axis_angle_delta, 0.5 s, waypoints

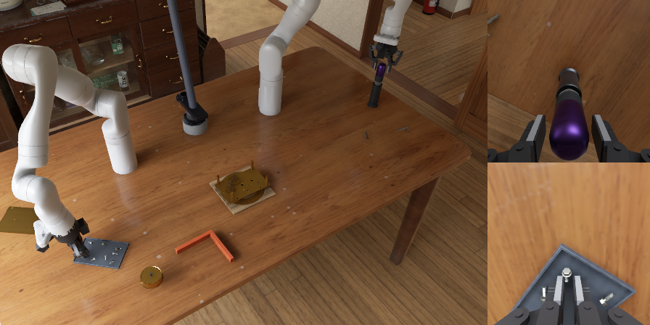R 380 -586 31, 2 17 -98, -99 11 0, 9. L 271 731 192, 0 0 -100, -87 -50 0, 46. Camera 1343 -610 1194, -61 39 -69, 53 85 0

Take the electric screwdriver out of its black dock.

right position: 0.1 -0.1 -0.1; rotation: -0.98 -0.18 0.05 0.2; gripper: 0.9
left position: -0.1 -0.1 -1.3; rotation: 0.72 -0.69 -0.09 0.2; gripper: 3.8
